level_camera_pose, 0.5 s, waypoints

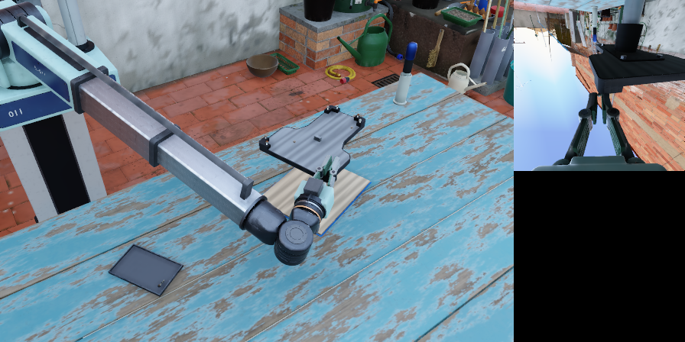R 169 649 789, 43 -15 89, -89 8 44, 6. Base. Camera 878, 0 65 76, 100 0 0
R542662447543485589411508544006 B500500500

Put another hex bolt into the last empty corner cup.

R542663447543485589411508544006
